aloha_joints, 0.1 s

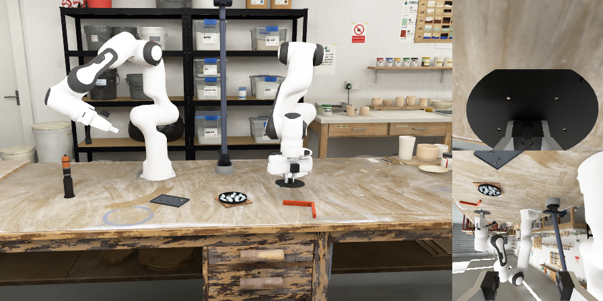R joints 30 3 -67 122 29 110 -156, 410 -493 328, -32 78 -53, -92 -39 -1, 55. L joints -19 8 31 152 -9 21 -144, 476 254 106, 1 -2 -100, -27 96 -2, 7. Camera 2013 -113 618, -97 6 -24, 6 100 0
[-0.335, 0.139, 0.548, 2.645, -0.159, 0.366, -2.508, 0.09, 0.524, 0.057, -1.176, 2.130, 0.498, 1.912, -2.726, 0.69]

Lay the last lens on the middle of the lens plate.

[-0.304, 0.173, 0.600, 2.602, -0.201, 0.398, -2.632, 0.00, 0.365, 0.240, -1.242, 2.081, 0.622, 2.062, -2.816, 0.69]
